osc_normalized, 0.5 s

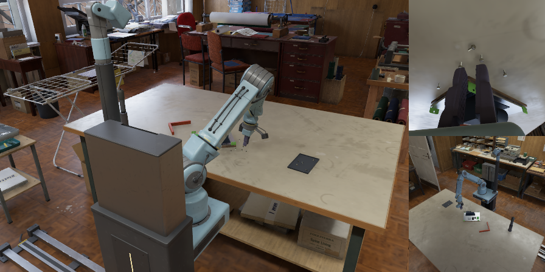R 588 27 810, 0 17 -99, -100 -6 -2, 12. Base. Camera -696 -570 1543, 75 49 -44, 54 -84 -2

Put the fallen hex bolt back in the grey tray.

[-0.004, -0.018, -0.004, -0.134, 0.035, -0.529, 0.67, 0.000, 0.000, 0.000]
